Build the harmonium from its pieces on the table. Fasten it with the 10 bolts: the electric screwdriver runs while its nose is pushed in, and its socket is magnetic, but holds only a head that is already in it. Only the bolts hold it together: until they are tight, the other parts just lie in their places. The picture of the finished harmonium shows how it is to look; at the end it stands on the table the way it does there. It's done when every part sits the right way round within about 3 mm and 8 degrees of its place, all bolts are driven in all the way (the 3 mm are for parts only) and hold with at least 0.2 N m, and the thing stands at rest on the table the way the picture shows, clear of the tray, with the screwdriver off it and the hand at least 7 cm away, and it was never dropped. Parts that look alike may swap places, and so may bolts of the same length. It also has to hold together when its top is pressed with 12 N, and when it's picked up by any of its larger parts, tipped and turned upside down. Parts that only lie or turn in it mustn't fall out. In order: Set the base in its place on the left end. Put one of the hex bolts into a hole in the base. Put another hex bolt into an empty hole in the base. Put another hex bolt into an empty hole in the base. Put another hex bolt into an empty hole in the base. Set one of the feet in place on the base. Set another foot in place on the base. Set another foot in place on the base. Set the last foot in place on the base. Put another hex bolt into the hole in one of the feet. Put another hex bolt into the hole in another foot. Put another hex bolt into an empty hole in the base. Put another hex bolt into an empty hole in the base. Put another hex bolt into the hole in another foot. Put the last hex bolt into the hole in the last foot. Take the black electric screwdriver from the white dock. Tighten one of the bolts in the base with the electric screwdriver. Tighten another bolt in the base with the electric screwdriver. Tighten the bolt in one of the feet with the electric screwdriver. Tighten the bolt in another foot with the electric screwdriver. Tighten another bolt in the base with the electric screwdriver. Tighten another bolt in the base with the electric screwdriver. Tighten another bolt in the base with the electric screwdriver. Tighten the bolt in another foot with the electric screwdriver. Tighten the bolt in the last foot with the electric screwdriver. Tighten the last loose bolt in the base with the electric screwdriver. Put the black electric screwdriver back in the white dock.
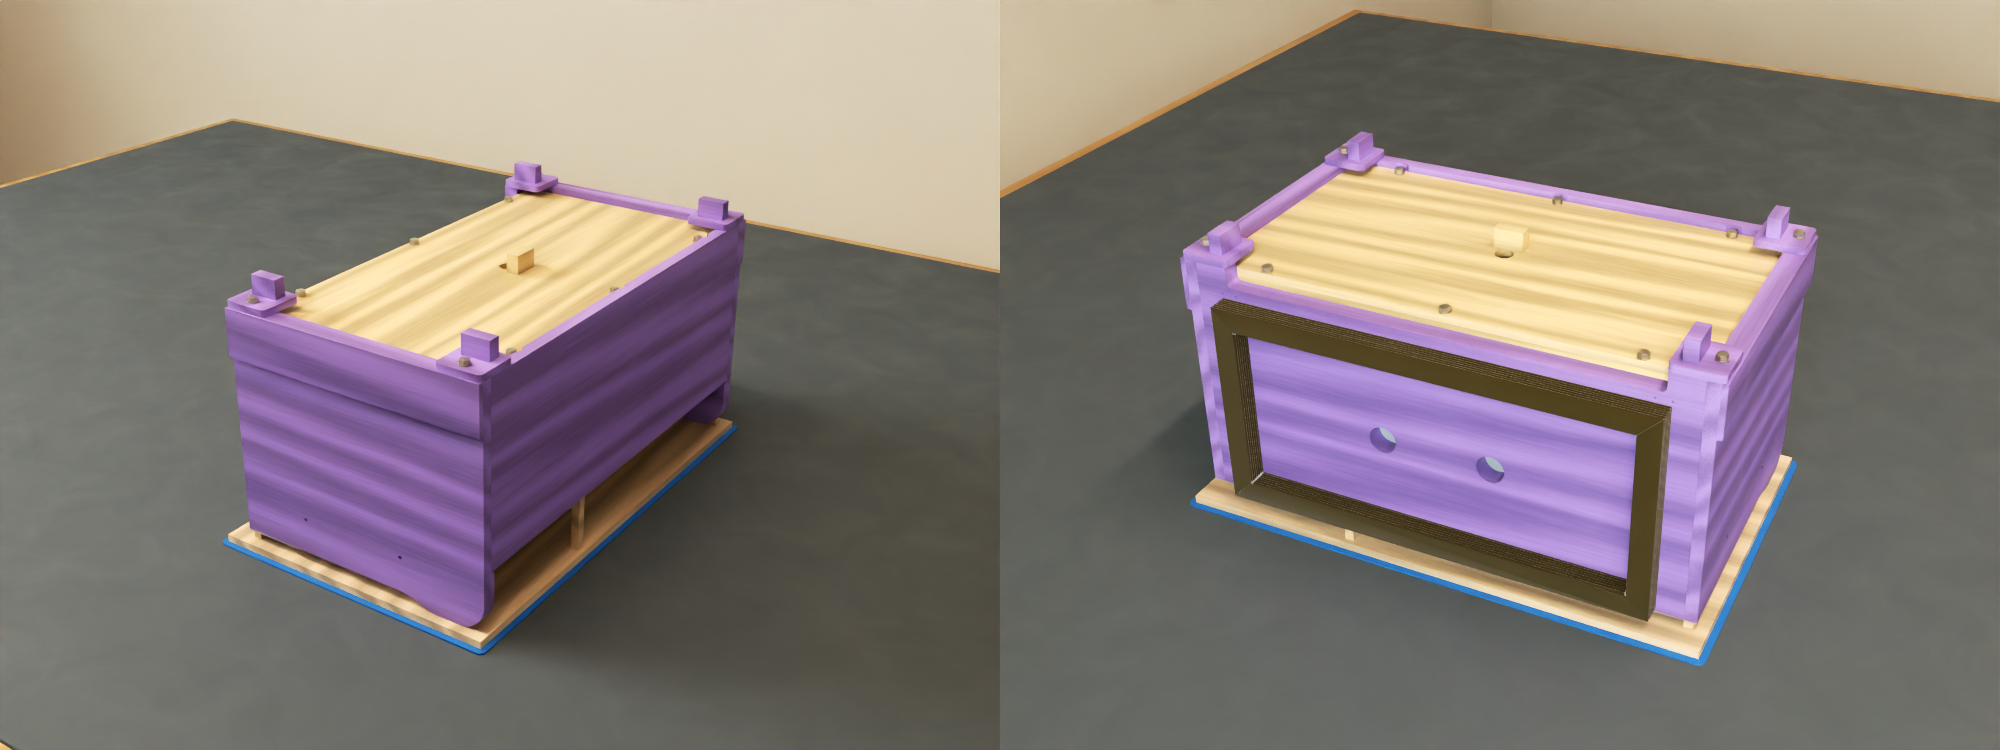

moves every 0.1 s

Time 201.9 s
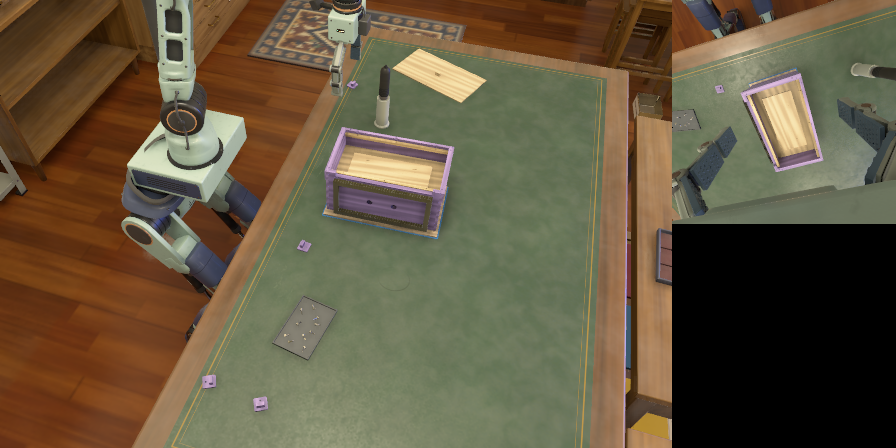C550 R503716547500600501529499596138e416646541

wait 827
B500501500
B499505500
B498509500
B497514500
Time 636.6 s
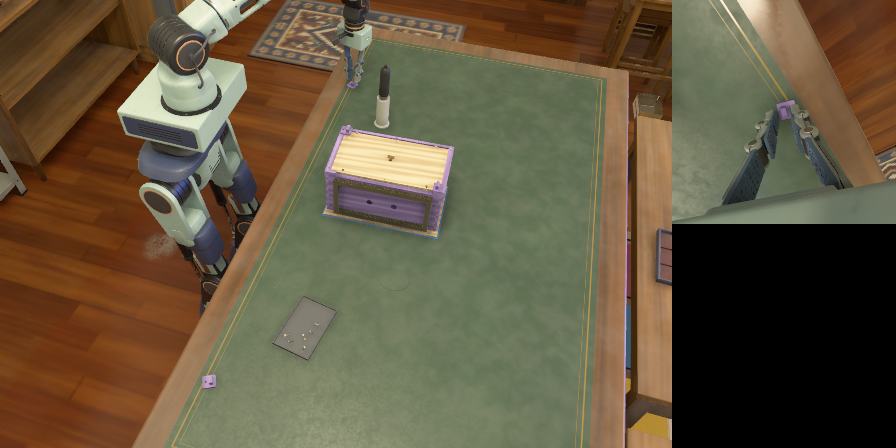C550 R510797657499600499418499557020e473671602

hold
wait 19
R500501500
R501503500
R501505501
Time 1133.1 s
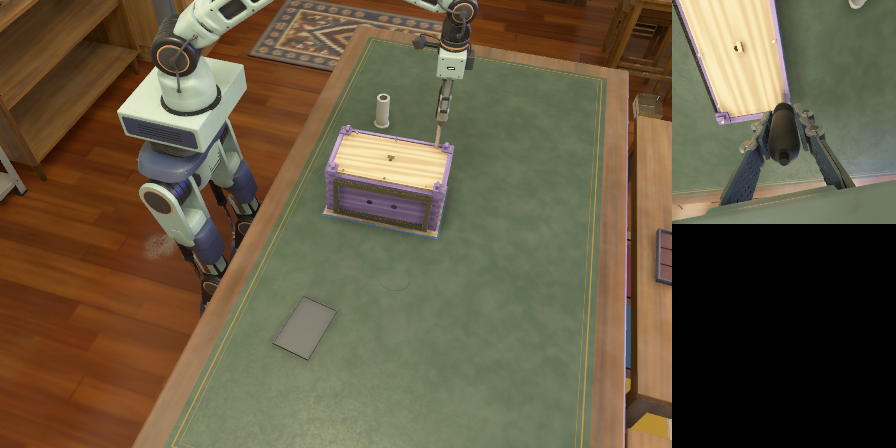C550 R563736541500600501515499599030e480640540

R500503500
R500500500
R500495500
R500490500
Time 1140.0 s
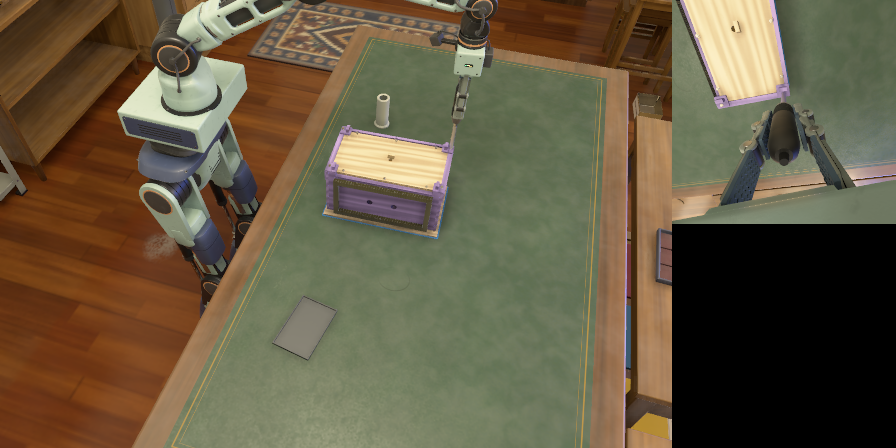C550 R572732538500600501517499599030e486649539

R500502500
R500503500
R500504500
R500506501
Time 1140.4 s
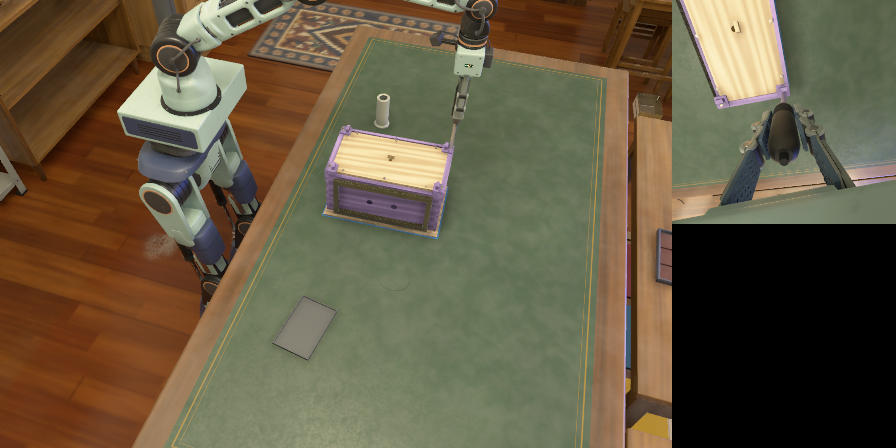C550 R572732538500600501517499599030e486649539

R500507501
hold
R500506500500500501500
hold
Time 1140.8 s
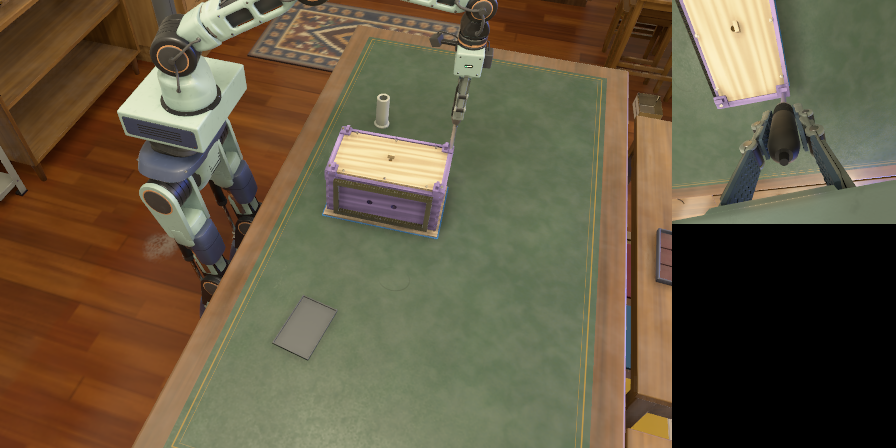C550 R572732538500600501517499599030e486650539

hold
R499505500
hold
hold
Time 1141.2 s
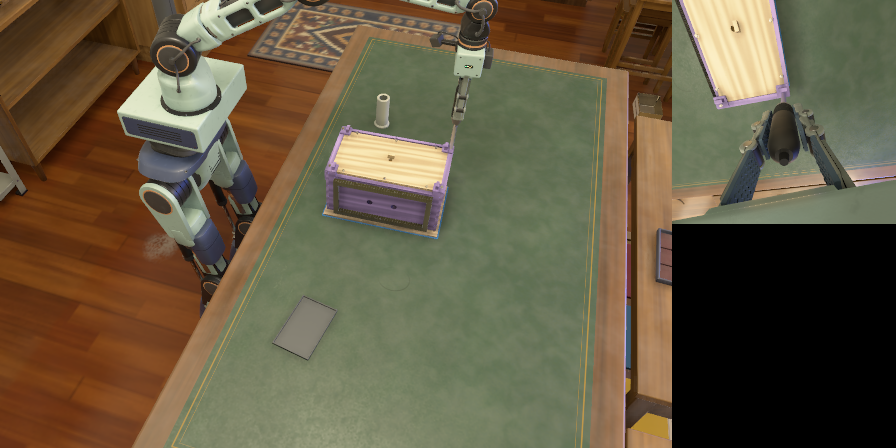C550 R572733538500600501517499599030e486650539

hold
hold
hold
R499506501
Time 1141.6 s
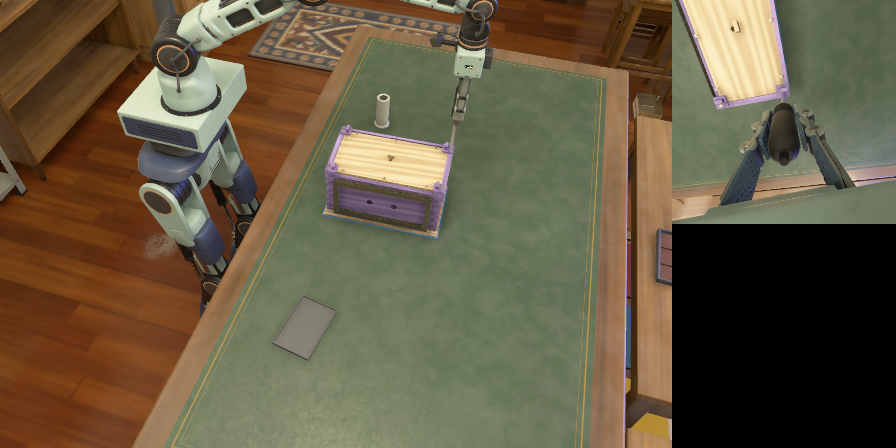C550 R572733538500600501517499599030e486650539

hold
hold
R499505500
hold
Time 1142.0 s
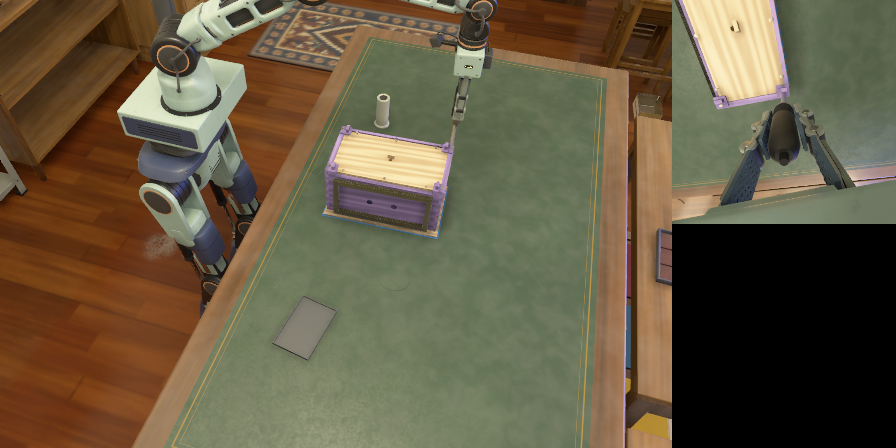C550 R572733538500600500517500599030e486650539

hold
R499506501
hold
hold
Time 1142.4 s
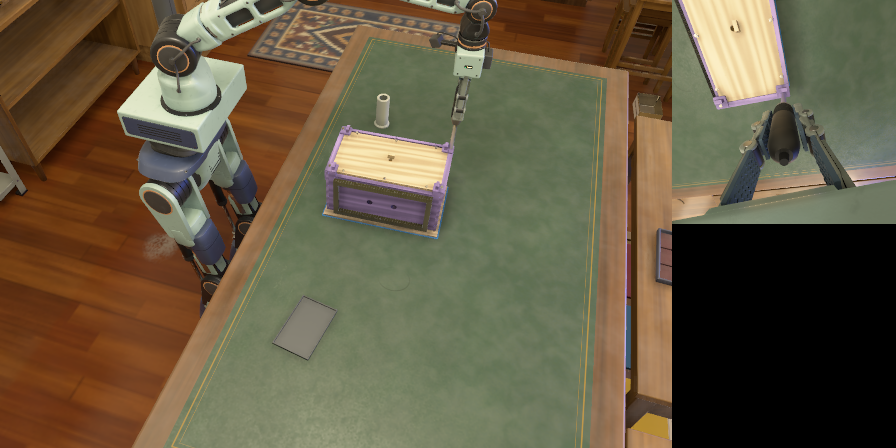C550 R572733538500600500517500599030e486650539

hold
R500505500
R500506500
hold
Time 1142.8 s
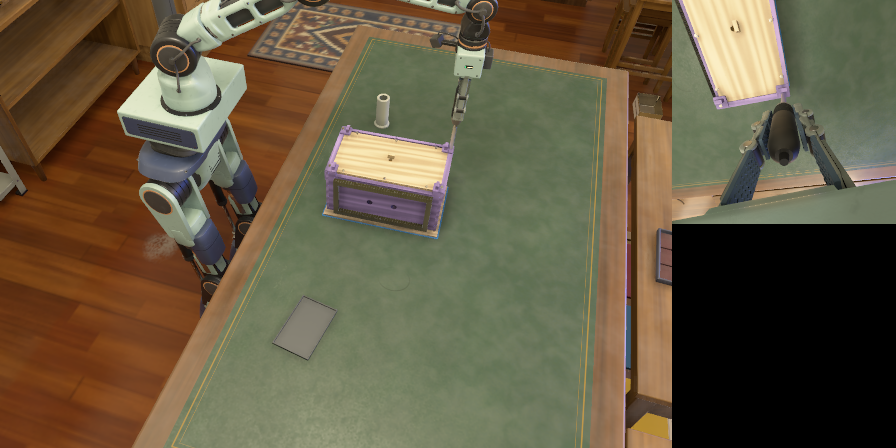C550 R573733538500600501517499599030e487650539

hold
hold
hold
R499505500
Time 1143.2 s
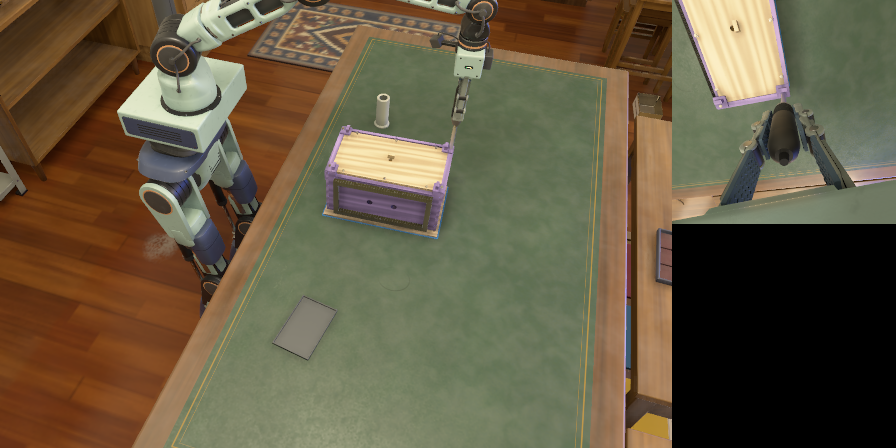C550 R573733538500600501517499599030e487650539

hold
hold
R499505501
R499506501
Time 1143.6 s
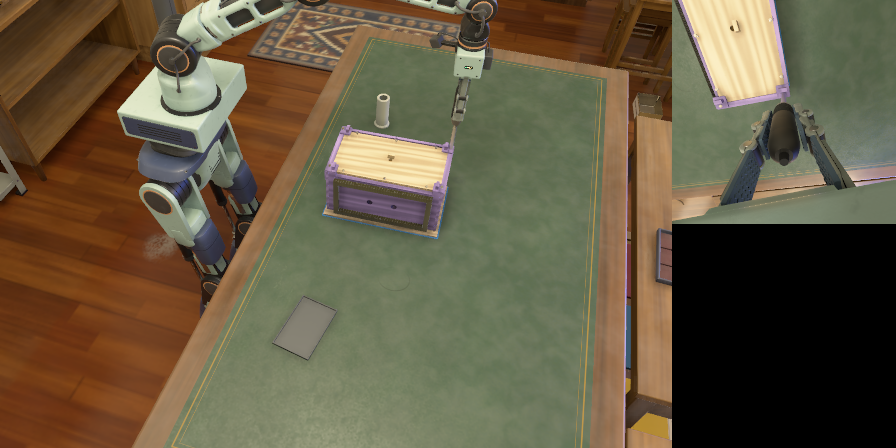C550 R572733538500600501517499599030e486650539

hold
hold
hold
hold
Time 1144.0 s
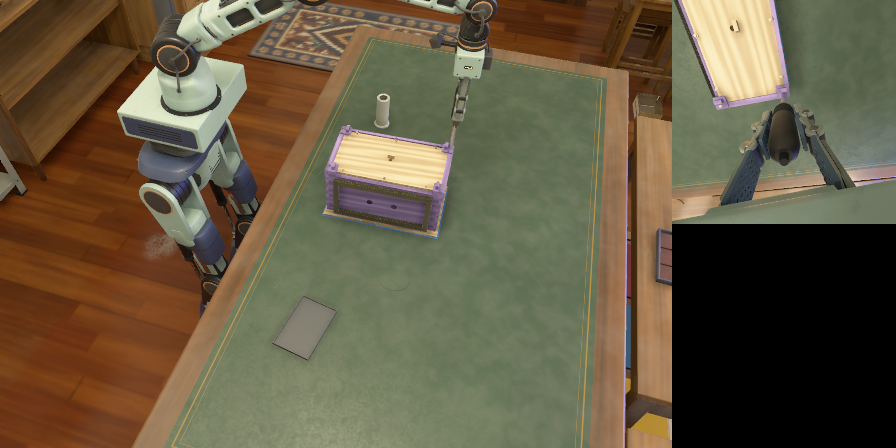C550 R572733538500600500517500599030e486650539

hold
hold
hold
R500506500
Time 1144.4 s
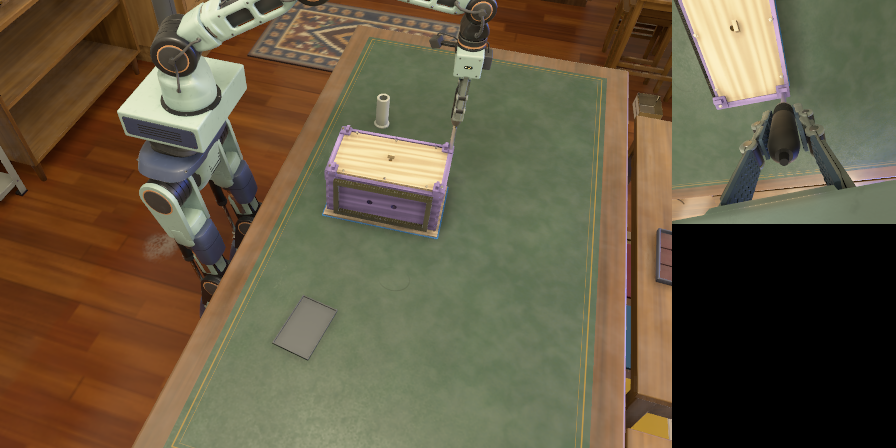C550 R572734538500600500517500599030e486650539

hold
hold
hold
hold
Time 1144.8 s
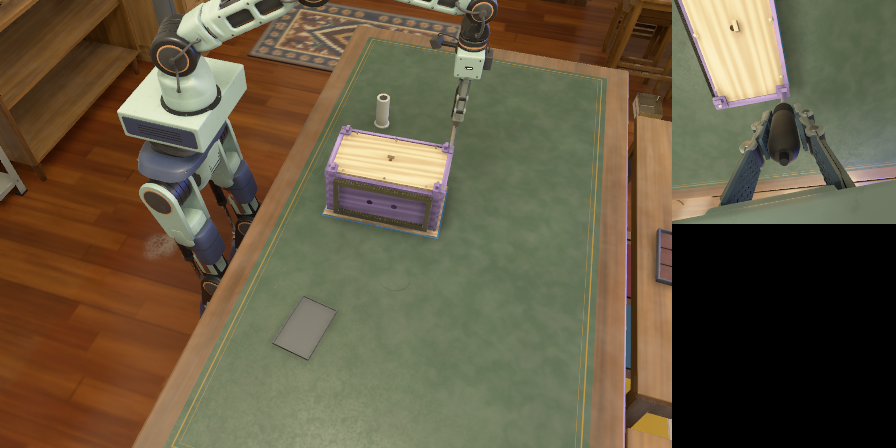C550 R573734538500600501517499599030e487650539

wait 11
R499504501
R499502501
R498498499
R498492496
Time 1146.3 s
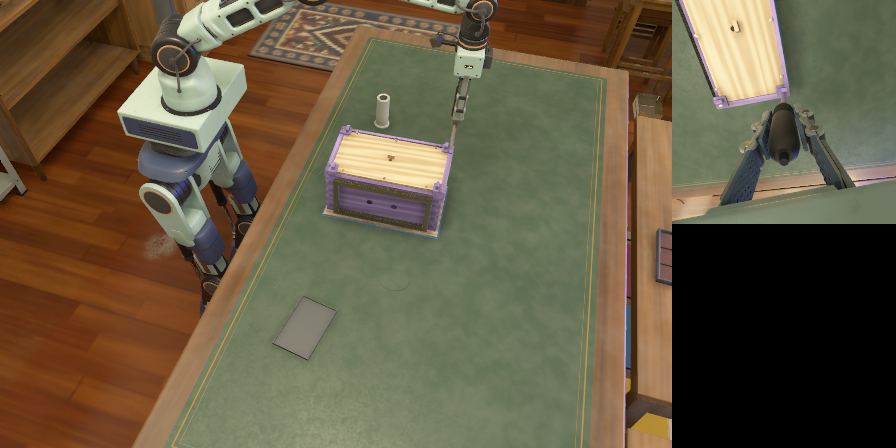C550 R572733538500600501517499599030e486650539

R497487489500501501500
R494481479499502501500
R493485472500503500500
R493490466500503500500
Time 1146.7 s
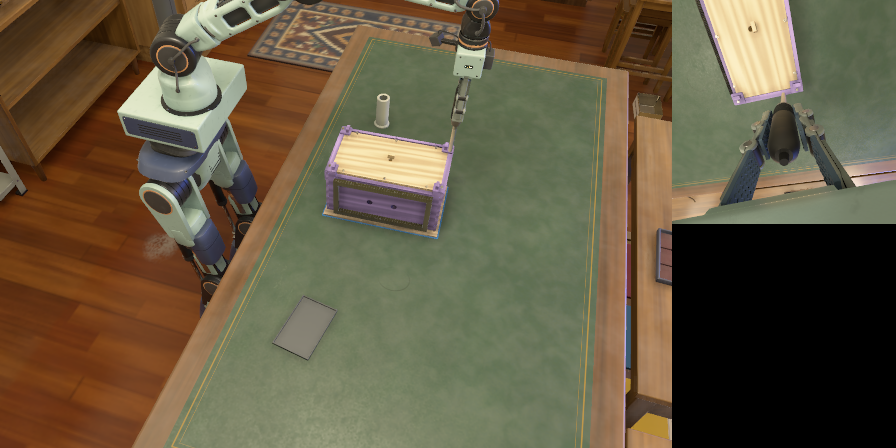C550 R570727528499600501520499598030e484647536

R492494462500503500500
R490497460500503500500
R489499461500503500500
R489500464500503500500
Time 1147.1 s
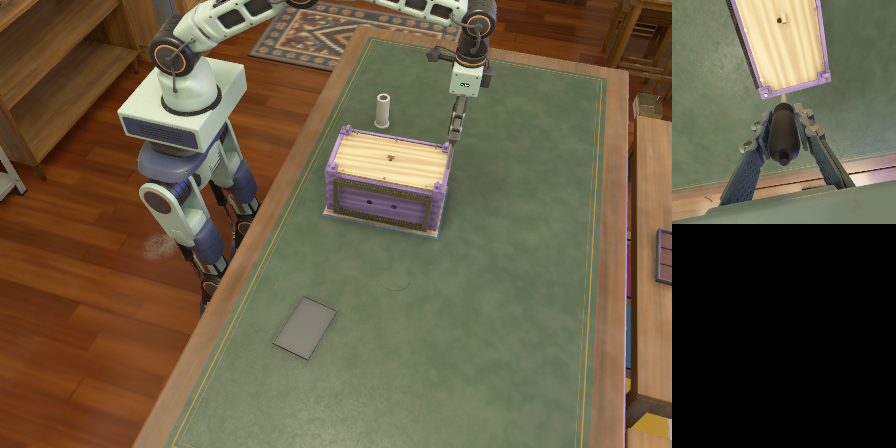C550 R566726511499600501525499597030e482645528

R491502470499503500500
R494504478
R497505487500501500500
R498504494
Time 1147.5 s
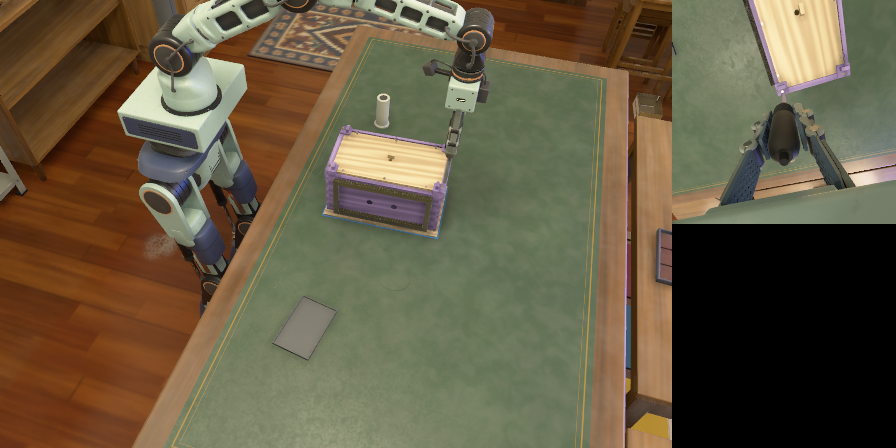C550 R564728502500600501527499596030e480644523

R499502498
R500500500
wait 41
R499500500
R498502500
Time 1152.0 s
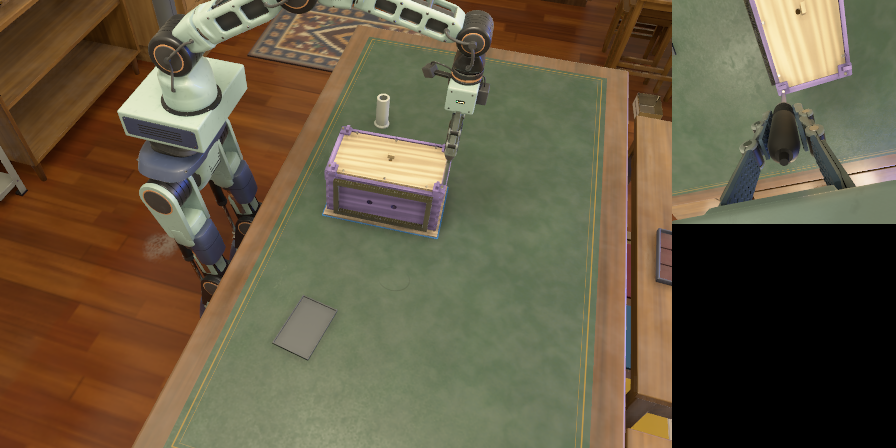C550 R563729502499600501527499596030e480644523

R498503500
R498503501
R498502502
R499502502
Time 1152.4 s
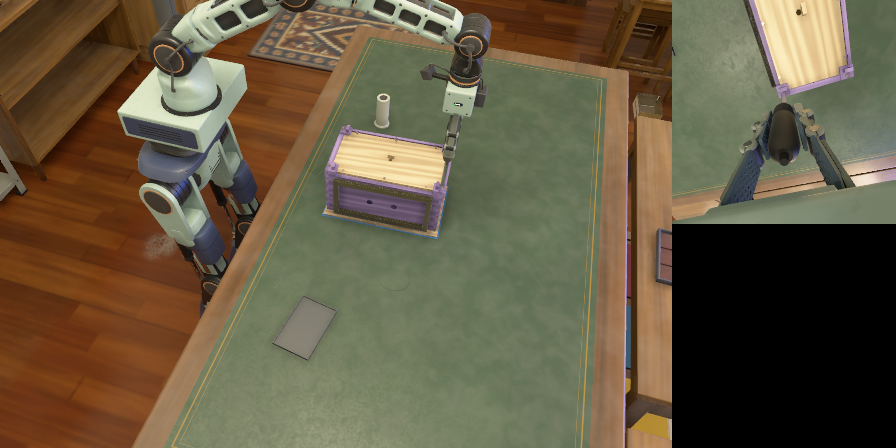C550 R563730502500600501527499596030e480644523

hold
R500502500
R499502500
R499501500
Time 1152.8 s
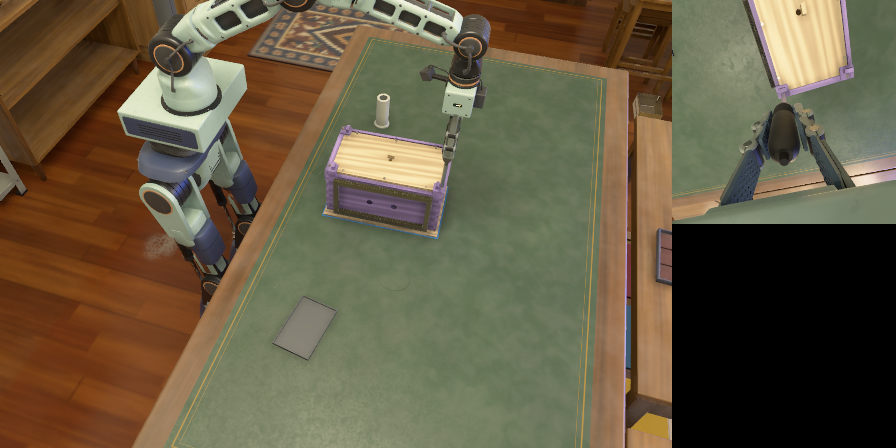C550 R563731503500600501527499596030e480644523

R500502500
R501502500
R502503500
hold
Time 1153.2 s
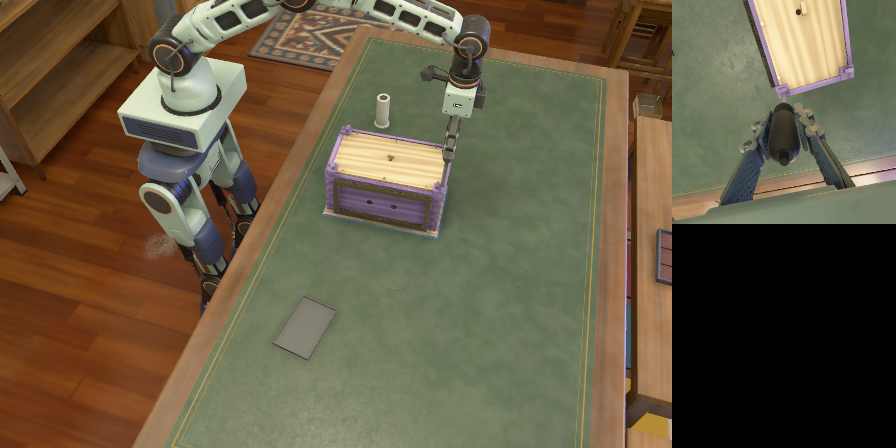C550 R563731503499600501527499596030e480644523

hold
hold
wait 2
R500503500
R500505500
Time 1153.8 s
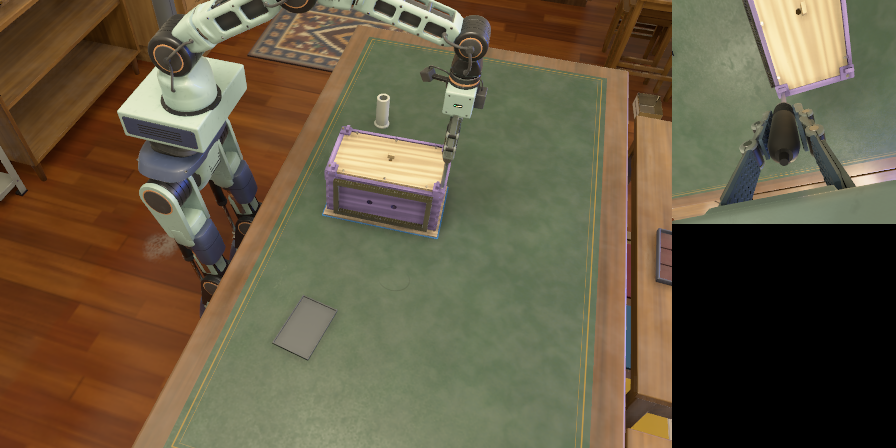C550 R563732503500600501527499596030e480644523

R500506500
R500507500
R501507501
hold
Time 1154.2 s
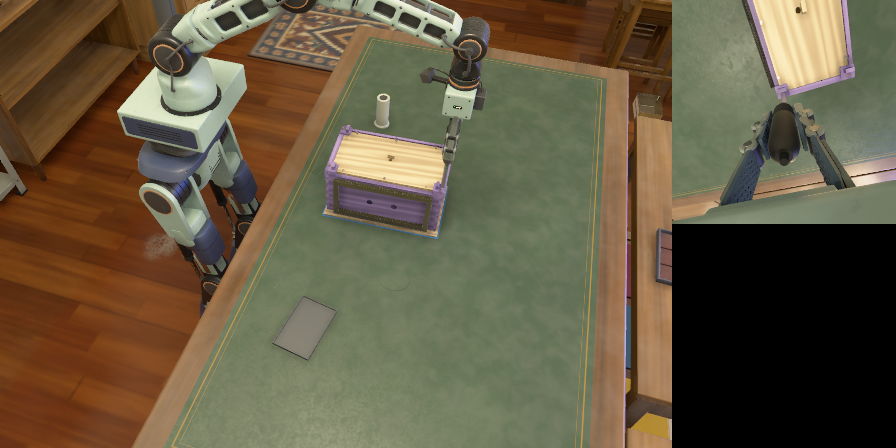C550 R563732503500600501527499596030e480645523

R500505500
hold
R500506500
hold
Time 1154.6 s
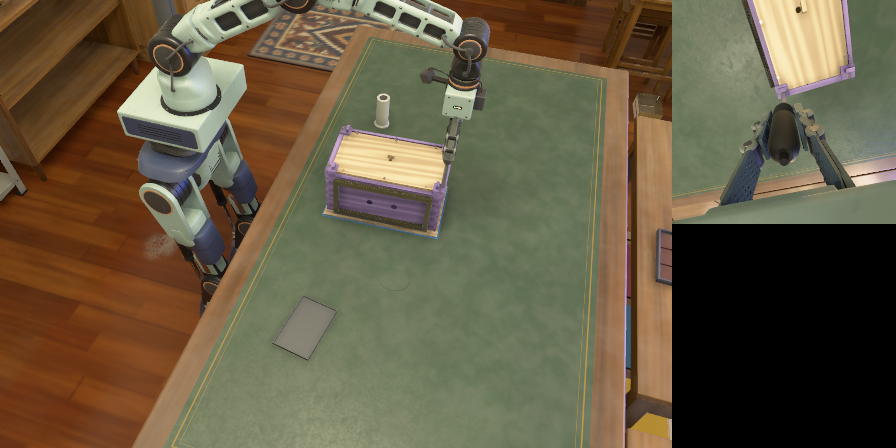C550 R563733503500600501527499596030e481645523

hold
hold
hold
hold
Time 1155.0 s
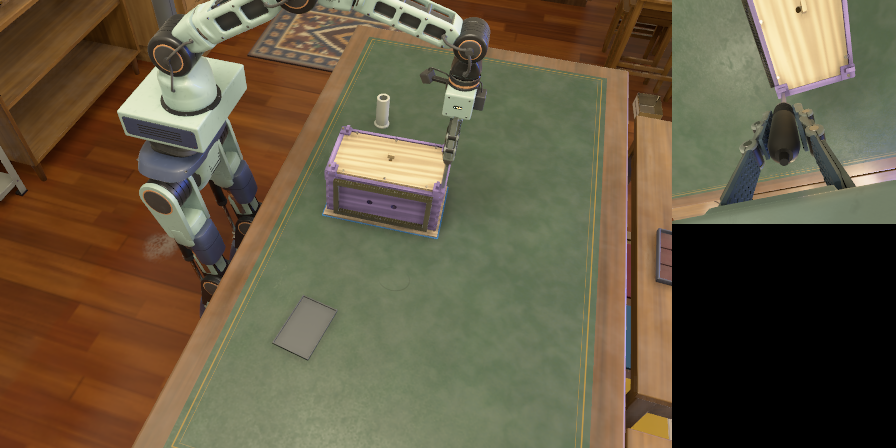C550 R563733503500600501527499596030e481645523

hold
hold
hold
hold
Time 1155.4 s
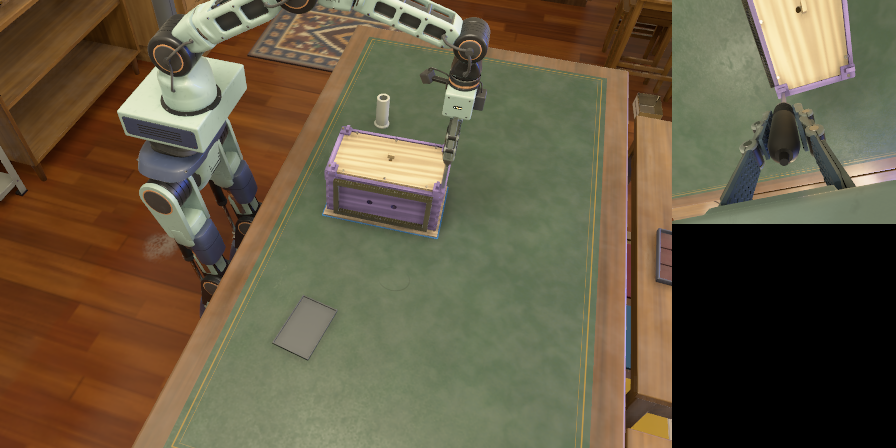C550 R563733503500600501527499596030e481645523

R499506500
R499506501
hold
hold
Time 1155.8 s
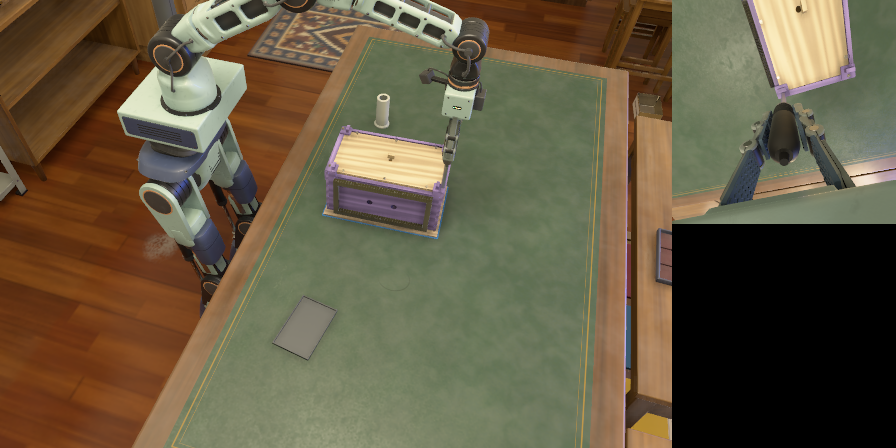C550 R563733503500600500527500596030e480644523

R500506501
hold
hold
hold
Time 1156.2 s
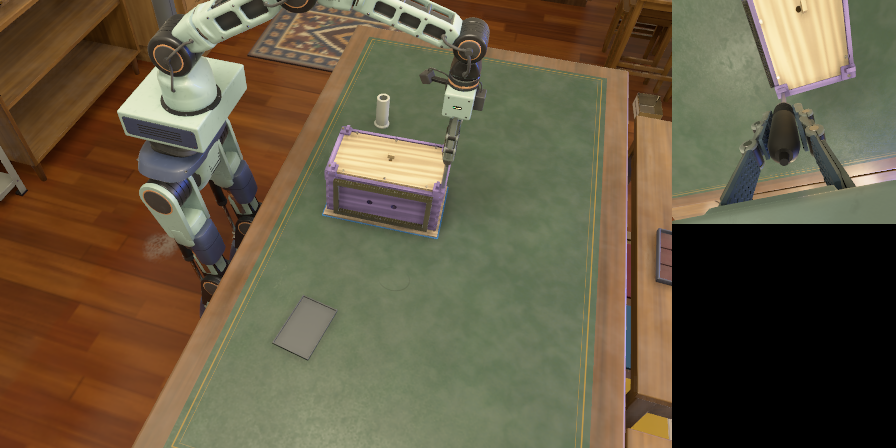C550 R563733503500600500527500596030e480645524

R500506500
hold
R500505500
hold
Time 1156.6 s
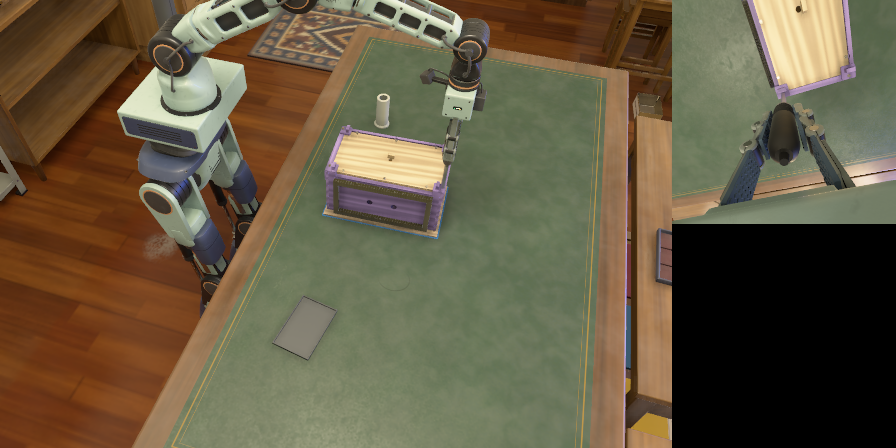C550 R563733503500600500527500596030e481645523

hold
hold
hold
hold
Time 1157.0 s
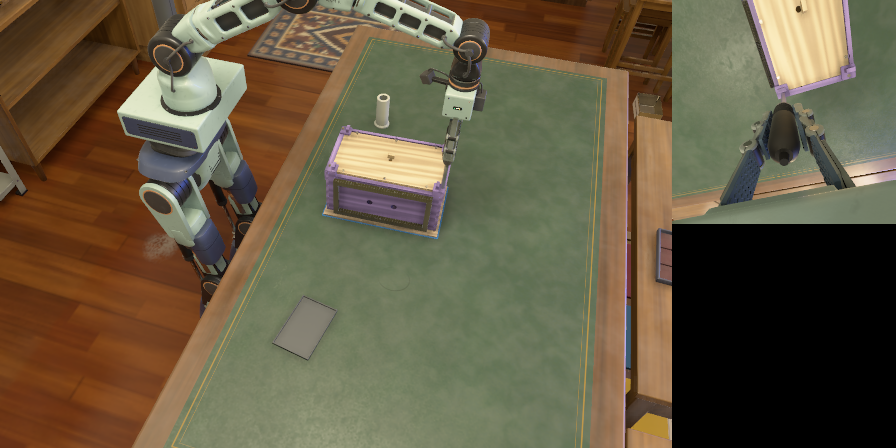C550 R563733503500600501527500596030e481645523

hold
R500506500
hold
hold
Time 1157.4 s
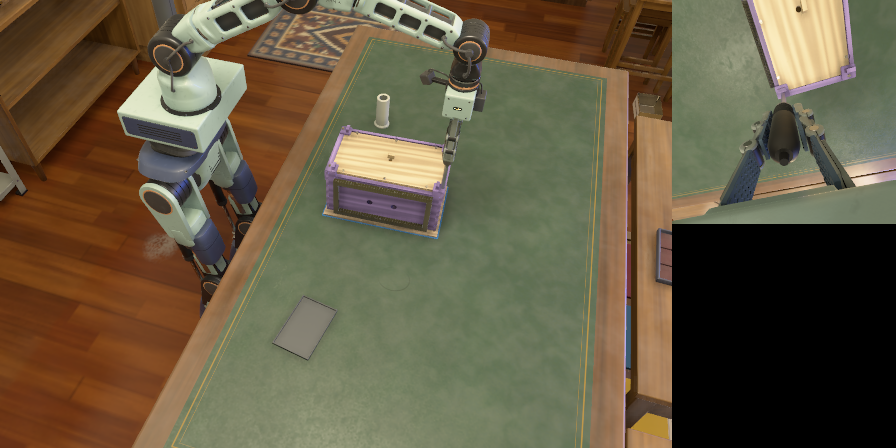C550 R563733503500600501527499596030e481645523

R500506500
hold
hold
hold
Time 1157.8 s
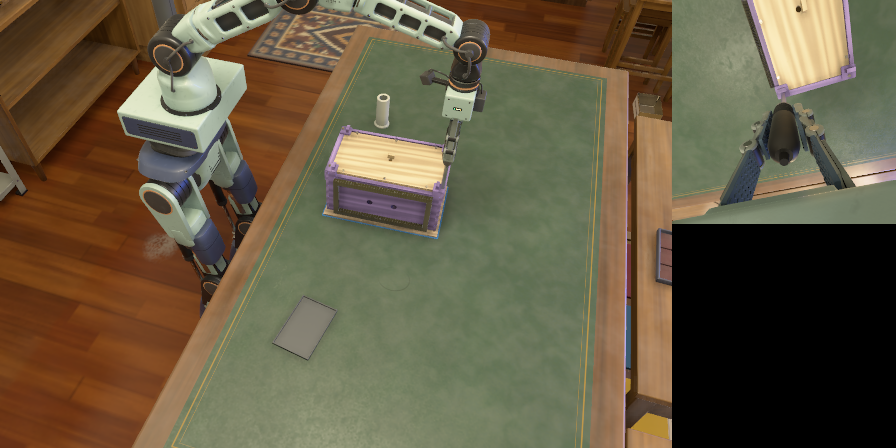C550 R563734503500600501527499596030e481645523

hold
hold
hold
hold
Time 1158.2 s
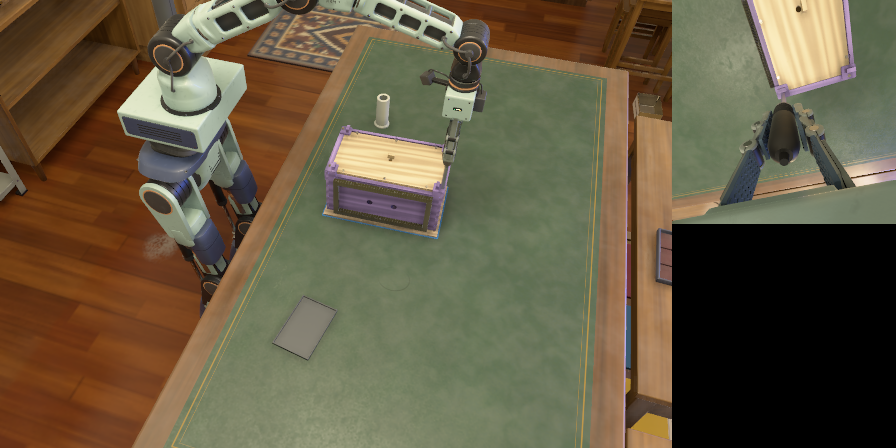C550 R563734503500600501527499596030e481645523

hold
hold
hold
hold
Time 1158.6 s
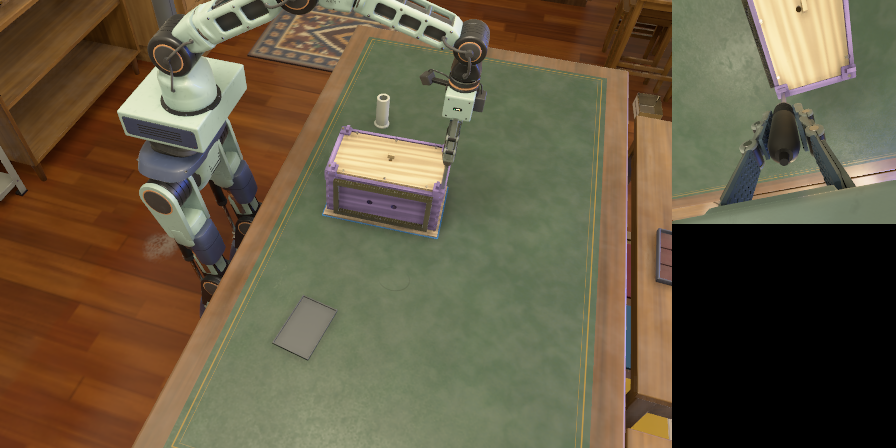C550 R563734503500600501527499596030e481645523

hold
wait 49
R501503500
R500501500
R498496501
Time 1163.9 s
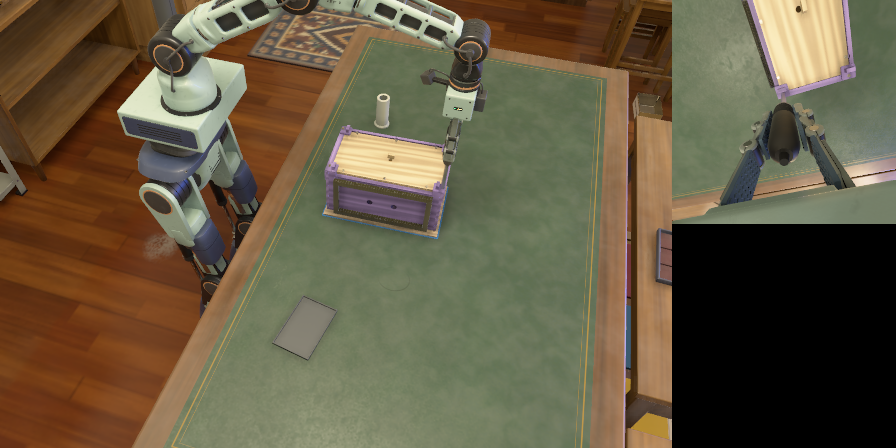C550 R563733503500600501527499596030e481645523

R495491502
R489488504
R483485505
R482493505
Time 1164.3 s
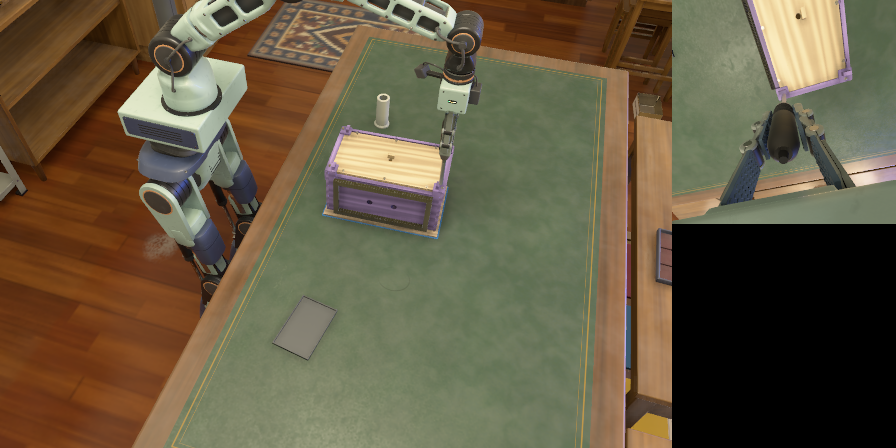C550 R559729504501600500527499596030e476639524

R487499505
R492503503
R496503501
hold
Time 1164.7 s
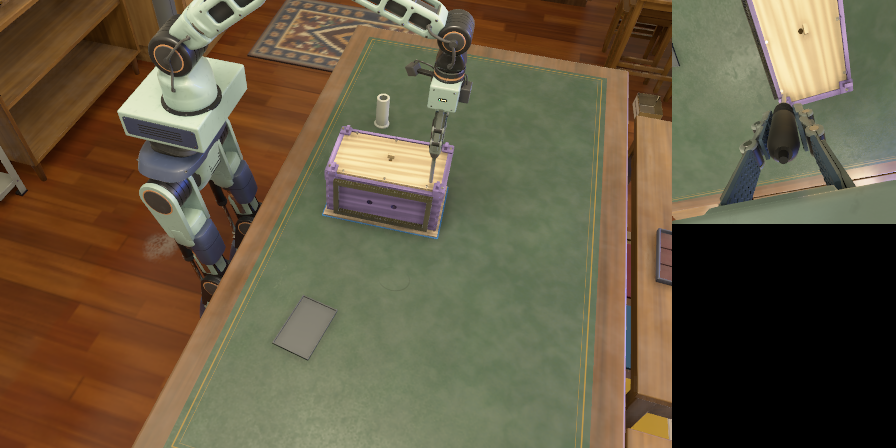C550 R555730506500600501527499596030e474636525

hold
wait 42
R499500500
R498501500500500501500
R497503500500500502500
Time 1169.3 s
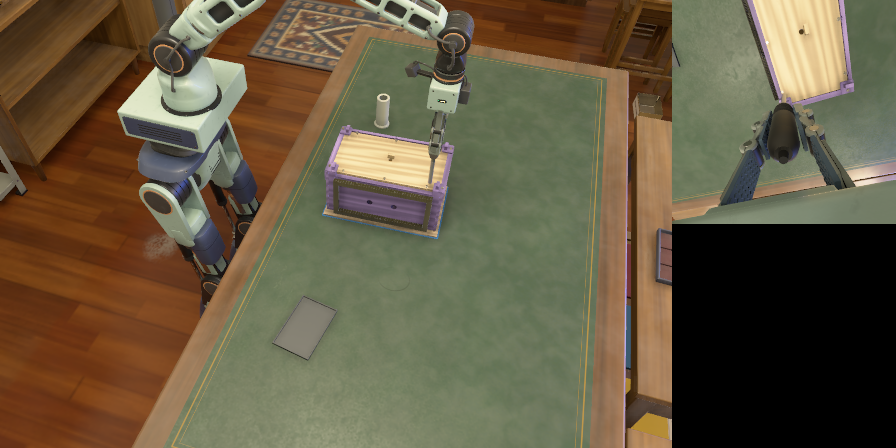C550 R555730505499600501527499596030e474636525

R497504501
R498504501
R499502500
R500501500
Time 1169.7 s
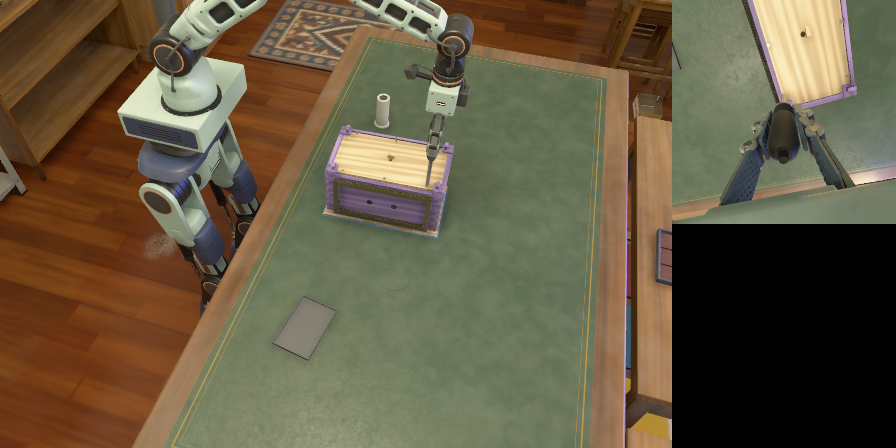C550 R554732506498600501527500596030e475636525

R500502500
R500502500
hold
R500501500
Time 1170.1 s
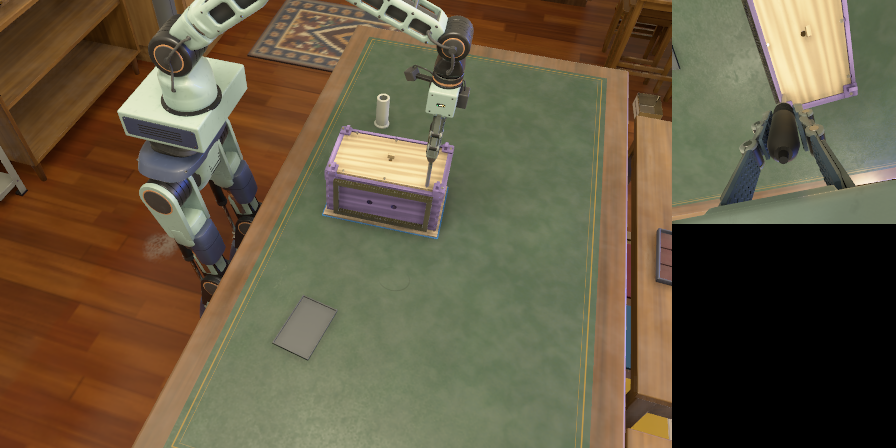C550 R554733506498600501527500596030e475637525

hold
R500502500
R499503500
R499504500
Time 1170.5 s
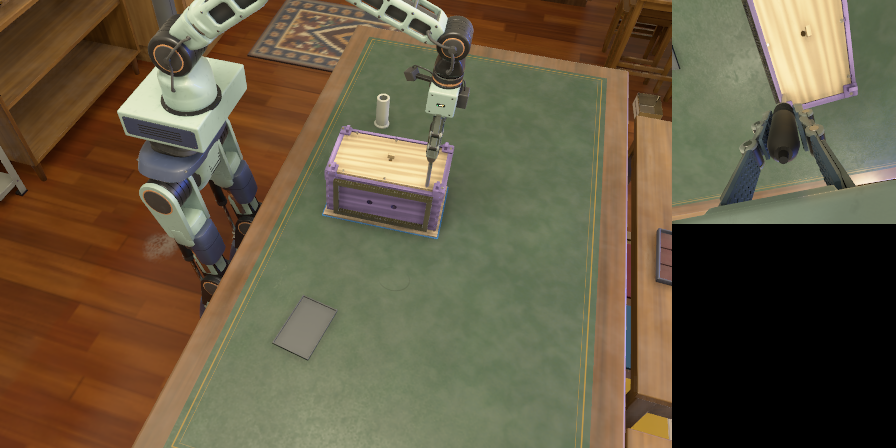C550 R554733506498600501527500596030e475637525

R500506500
R500507500
R500507500
R500507501
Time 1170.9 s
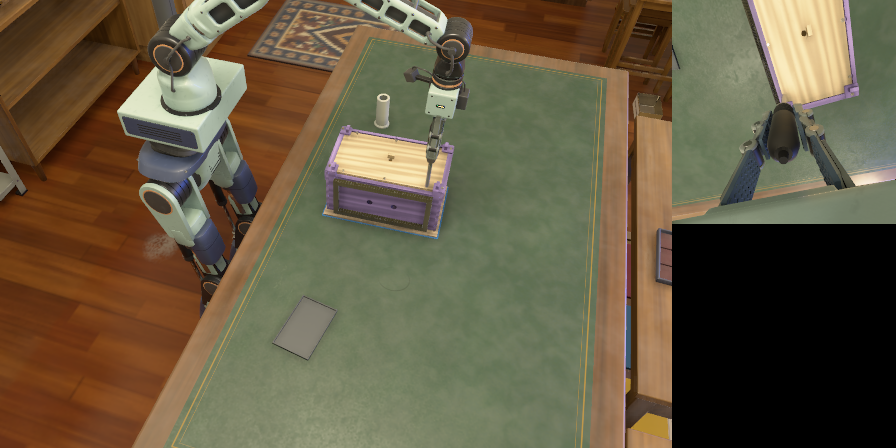C550 R554734506498600501527500596030e475637525

hold
hold
hold
R499505500
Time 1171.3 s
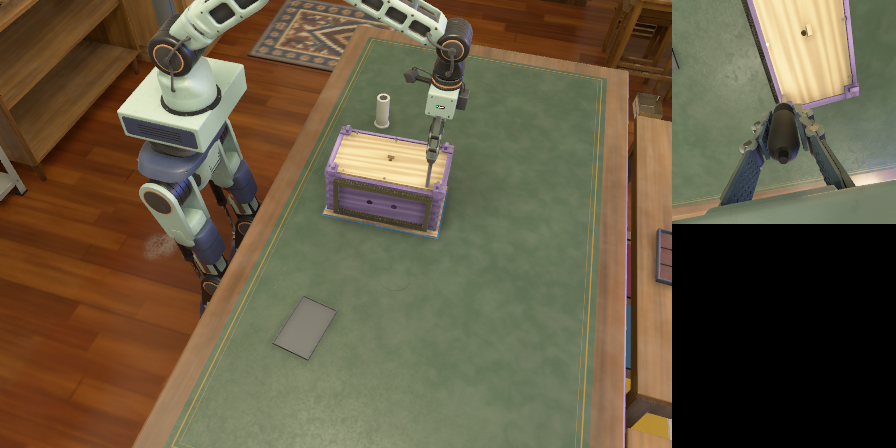C550 R554735506498600501527500596030e475637525

hold
R499505499
hold
R500505500
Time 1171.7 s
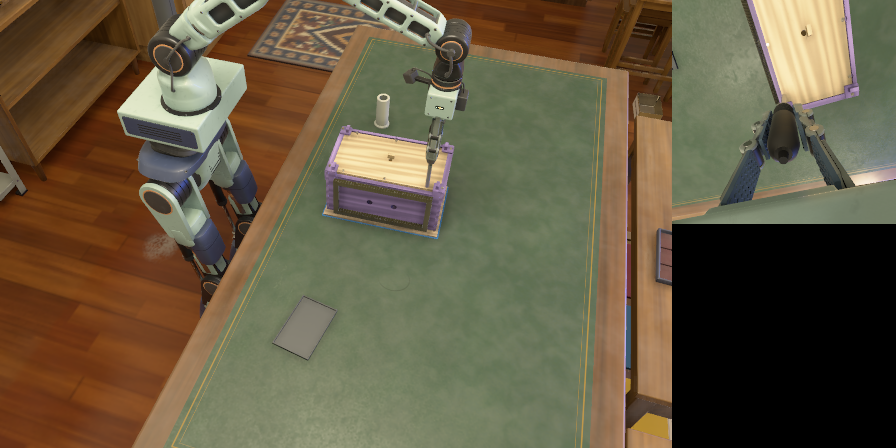C550 R554735506498600501527500596030e475637525

hold
R500505500
hold
R500505500
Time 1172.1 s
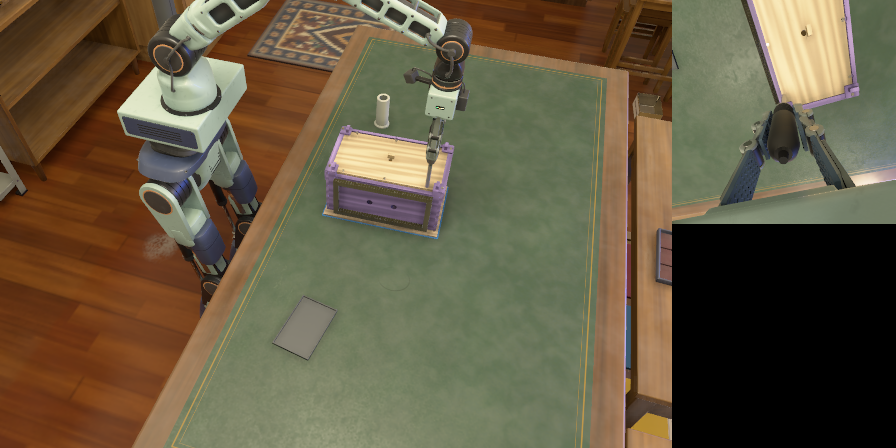C550 R554735506498600501527500596030e475637525

hold
hold
R500505500
hold
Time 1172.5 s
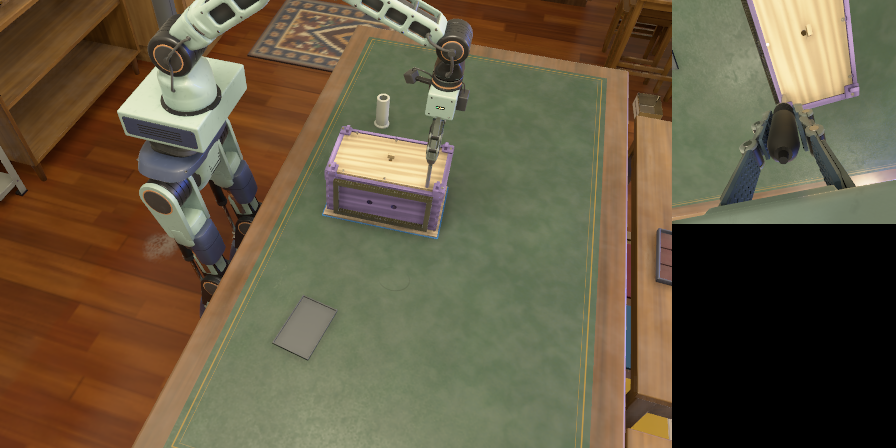C550 R554735506498600501527500596030e475637525

hold
R500505500
R500506500
hold
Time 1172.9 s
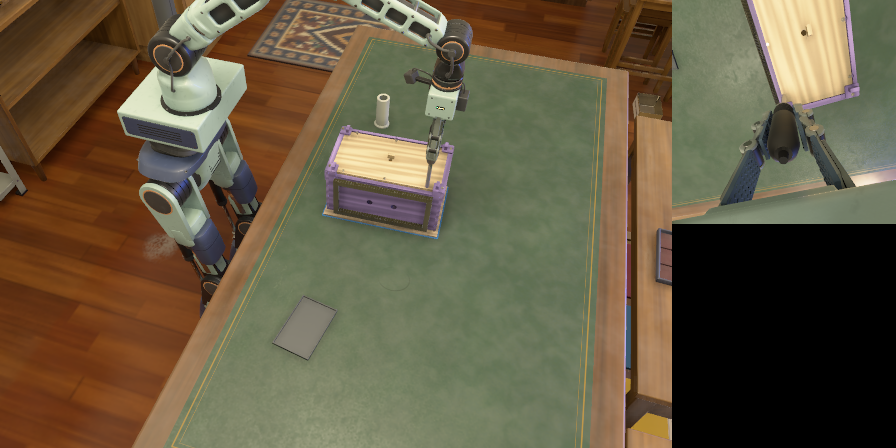C550 R554735506498600501527500596030e475637525

hold
hold
hold
R499505500
